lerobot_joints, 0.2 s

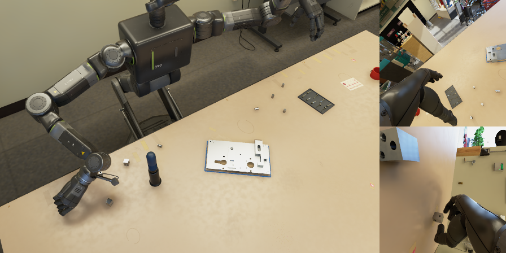R joints 56 78 -63 100 25 -97 50, 393 -623 21, -49 -55 -67, 74 -67 0, 17, tips 17 24 106, 17 70 108, 6 43 74, -10 40 66, -22 39 60. L joints 95 72 -26 96 80 -115 14, 415 468 368, 0 0 -100, -100 0 0, 96, tips 15 12 123, 21 -106 124, 4 -106 125, -13 -107 122, -28 -104 102. Torso joints 182. Base. Camera 1070 -500 1057, -54 35 -77, 54 84 0
{"right_j1.pos": 55.7, "right_j2.pos": 78.2, "right_j3.pos": -63.0, "right_j4.pos": 100.1, "right_j5.pos": 24.7, "right_j6.pos": -96.9, "right_j7.pos": 50.2, "right_grip.pos": 18, "right_thumb_x.pos": 16.6, "right_thumb_y.pos": 24.4, "right_thumb_z.pos": 106.3, "right_index_x.pos": 17.0, "right_index_y.pos": 69.6, "right_index_z.pos": 107.5, "right_middle_x.pos": 6.0, "right_middle_y.pos": 43.4, "right_middle_z.pos": 73.9, "right_ring_x.pos": -10.1, "right_ring_y.pos": 40.1, "right_ring_z.pos": 66.0, "right_little_x.pos": -21.6, "right_little_y.pos": 38.9, "right_little_z.pos": 59.8, "left_j1.pos": 94.5, "left_j2.pos": 72.4, "left_j3.pos": -25.6, "left_j4.pos": 95.7, "left_j5.pos": 79.8, "left_j6.pos": -114.6, "left_j7.pos": 14.4, "left_grip.pos": 100, "left_thumb_x.pos": 15.0, "left_thumb_y.pos": 12.0, "left_thumb_z.pos": 123.1, "left_index_x.pos": 21.1, "left_index_y.pos": -105.7, "left_index_z.pos": 124.2, "left_middle_x.pos": 4.0, "left_middle_y.pos": -106.2, "left_middle_z.pos": 125.3, "left_ring_x.pos": -12.6, "left_ring_y.pos": -106.9, "left_ring_z.pos": 121.5, "left_little_x.pos": -28.1, "left_little_y.pos": -104.4, "left_little_z.pos": 102.2, "t1.pos": 182.2, "forward.pos": 0.0, "left.pos": 0.0, "turn_left.pos": 0.0}

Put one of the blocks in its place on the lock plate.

{"right_j1.pos": 55.2, "right_j2.pos": 77.8, "right_j3.pos": -63.2, "right_j4.pos": 99.5, "right_j5.pos": 24.4, "right_j6.pos": -96.3, "right_j7.pos": 50.7, "right_grip.pos": 18, "right_thumb_x.pos": 16.4, "right_thumb_y.pos": 24.2, "right_thumb_z.pos": 106.3, "right_index_x.pos": 16.6, "right_index_y.pos": 69.4, "right_index_z.pos": 107.4, "right_middle_x.pos": 6.0, "right_middle_y.pos": 43.4, "right_middle_z.pos": 74.7, "right_ring_x.pos": -10.1, "right_ring_y.pos": 40.2, "right_ring_z.pos": 66.0, "right_little_x.pos": -21.4, "right_little_y.pos": 38.9, "right_little_z.pos": 59.9, "left_j1.pos": 94.5, "left_j2.pos": 72.4, "left_j3.pos": -25.6, "left_j4.pos": 95.7, "left_j5.pos": 79.8, "left_j6.pos": -114.6, "left_j7.pos": 14.4, "left_grip.pos": 100, "left_thumb_x.pos": 15.0, "left_thumb_y.pos": 12.0, "left_thumb_z.pos": 123.1, "left_index_x.pos": 21.1, "left_index_y.pos": -105.7, "left_index_z.pos": 124.2, "left_middle_x.pos": 4.0, "left_middle_y.pos": -106.2, "left_middle_z.pos": 125.3, "left_ring_x.pos": -12.6, "left_ring_y.pos": -106.9, "left_ring_z.pos": 121.5, "left_little_x.pos": -28.1, "left_little_y.pos": -104.4, "left_little_z.pos": 102.2, "t1.pos": 182.1, "forward.pos": 0.0, "left.pos": 0.1, "turn_left.pos": 0.0}
